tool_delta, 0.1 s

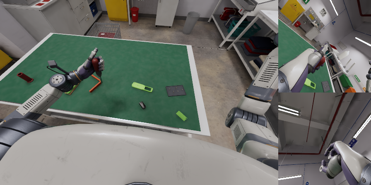R 522 6 451, -6 -36 93, 41 -86 -30, 6, tips 17 32 106, 18 62 108, 6 43 74, -9 40 66, -21 39 60. L -170 343 365, 100 0 2, 2 0 -100, 0, tips 67 -95 79, 21 -47 87, 5 -42 83, -11 -39 78, -30 -53 80. Base. Head 9 60. Camera 659, 0 87 50, 100 0 0

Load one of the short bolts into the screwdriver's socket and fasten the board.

R467517491485491508499t500499500i500500500m500500500r500500500l500500500 L501501500500499500500t497499501i500501494m500500495r500500497l500500499 E499500
